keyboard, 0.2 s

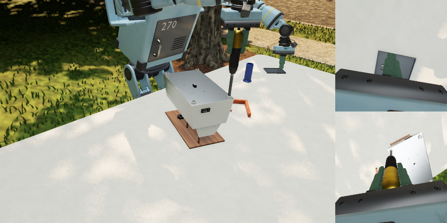R 221 259 840, 0 100 0, -99 0 -11, 31. L 694 576 1538, -1 97 -23, -100 -1 -1, 0. Base. Camera 620, 1 51 86, 100 -1 0

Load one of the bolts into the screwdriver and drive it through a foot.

R> f2 x31
